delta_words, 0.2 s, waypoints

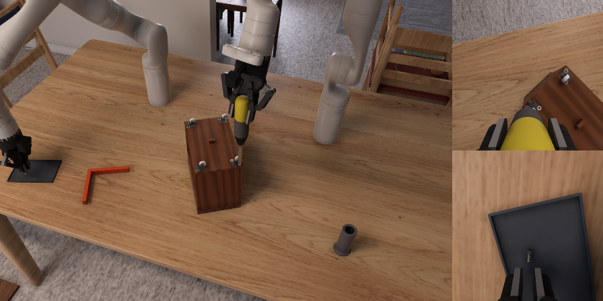R -638 911 829, 0 100 0, 24 0 97, 9. L 41 593 716, -17 95 -26, -85 -1 53, 37. Camera 967, 0 71 70, 100 -1 0

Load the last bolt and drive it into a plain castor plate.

R right 1 cw 3 open 1 L down 2 away 1 tipaway 0 close 11
